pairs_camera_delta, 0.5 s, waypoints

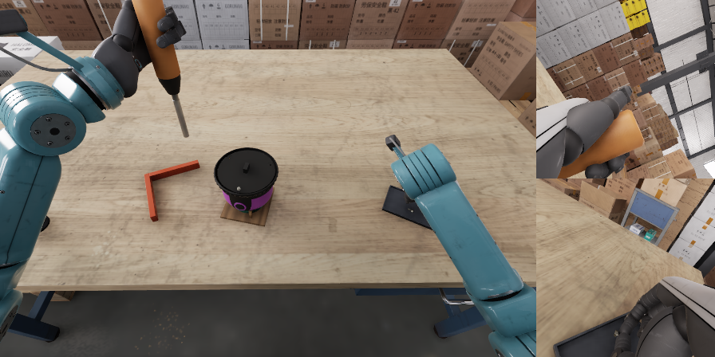R 335 51 587, -1 41 91, 100 -4 3, 0, tips 18 38 106, 19 51 107, 7 43 69. L -98 -215 344, 93 -35 -12, 15 66 -74, 0, tips 65 -96 78, 20 -28 80, 5 -27 68. Base. Head 0 50. Camera 502, 0 -64 -77

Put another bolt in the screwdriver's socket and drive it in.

R: position x=-3 y=-8 z=-7 rotation rx=+0.5 ry=-0.6 rz=-0.1 thumb thumb_x=+0 thumb_y=+1 thumb_z=-1 index index_x=+0 index_y=-2 index_z=-1 middle middle_x=+0 middle_y=+0 middle_z=+0 | L: position x=+12 y=-4 z=-2 rotation rx=+1.5 ry=+2.2 rz=-1.2 thumb thumb_x=+0 thumb_y=+1 thumb_z=+2 index index_x=+1 index_y=-1 index_z=-11 middle middle_x=+0 middle_y=-4 middle_z=-9
